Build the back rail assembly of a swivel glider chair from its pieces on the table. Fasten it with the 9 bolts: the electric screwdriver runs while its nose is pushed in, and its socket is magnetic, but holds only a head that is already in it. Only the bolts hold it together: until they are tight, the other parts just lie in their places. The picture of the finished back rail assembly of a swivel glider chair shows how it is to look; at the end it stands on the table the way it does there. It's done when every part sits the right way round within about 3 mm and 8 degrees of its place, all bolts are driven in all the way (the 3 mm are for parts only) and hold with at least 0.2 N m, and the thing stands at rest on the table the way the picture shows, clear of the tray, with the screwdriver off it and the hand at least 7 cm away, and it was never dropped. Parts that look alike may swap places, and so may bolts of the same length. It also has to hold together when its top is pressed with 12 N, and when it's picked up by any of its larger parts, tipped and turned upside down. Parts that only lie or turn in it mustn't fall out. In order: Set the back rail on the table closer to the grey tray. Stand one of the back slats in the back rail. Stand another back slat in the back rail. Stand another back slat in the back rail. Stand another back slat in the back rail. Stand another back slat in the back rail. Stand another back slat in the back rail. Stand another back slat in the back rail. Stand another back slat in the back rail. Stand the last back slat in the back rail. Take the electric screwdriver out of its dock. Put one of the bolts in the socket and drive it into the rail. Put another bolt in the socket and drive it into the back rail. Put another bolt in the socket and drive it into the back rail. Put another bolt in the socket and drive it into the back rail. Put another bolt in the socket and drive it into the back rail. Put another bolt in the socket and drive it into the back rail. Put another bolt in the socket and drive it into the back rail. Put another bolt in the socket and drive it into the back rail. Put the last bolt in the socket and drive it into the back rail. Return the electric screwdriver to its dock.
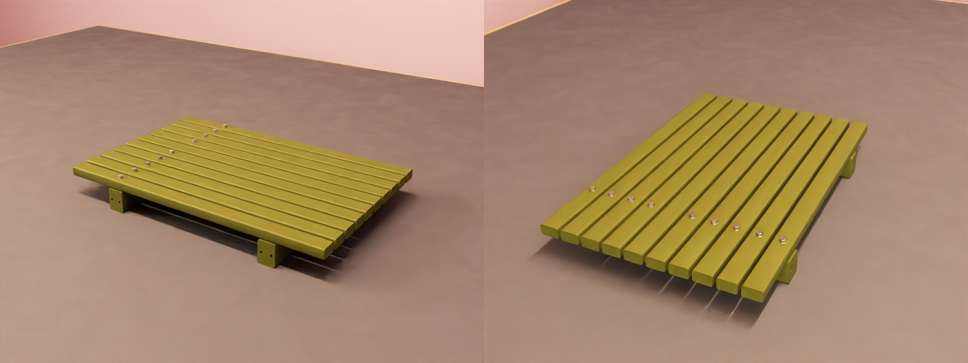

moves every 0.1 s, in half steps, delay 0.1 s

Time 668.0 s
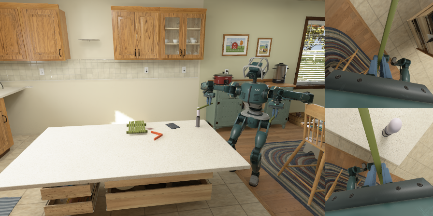C516 R625635768500600500424500565017e627600844 L743635667501600500424500565010e815596682

B465472493
B467474494
B471476495
B473479495
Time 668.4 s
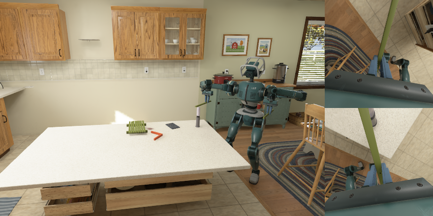C516 R625635790500600500426500567017e629600864 L741635686501600500426500567010e813596698

B476481495
B480484496
B483486497
B486489497
